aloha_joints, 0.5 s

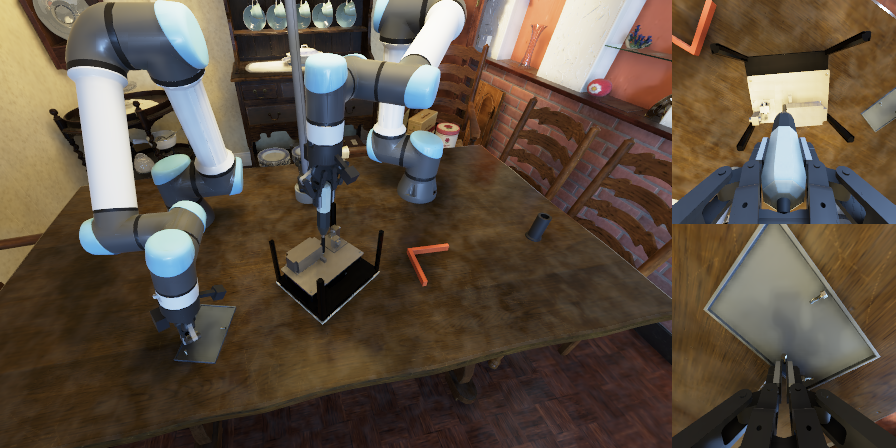R joints -3 16 125 142 102 56, 532 -358 791, 0 -20 -98, 86 51 -11, 5. L joints 37 2 100 103 88 -113, 374 2 1024, -2 -4 -100, 50 -86 2, 32. Camera 957 -89 1446, -74 15 -66, 20 98 0
[0.649, 0.043, 1.746, 1.797, 1.535, -1.967, 0.38, -0.050, 0.286, 2.179, 2.478, 1.776, 0.976, 0.06]

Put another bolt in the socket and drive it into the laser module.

[0.649, 0.042, 1.743, 1.794, 1.535, -1.967, 0.26, -0.035, 0.290, 2.172, 2.472, 1.776, 0.990, 0.09]
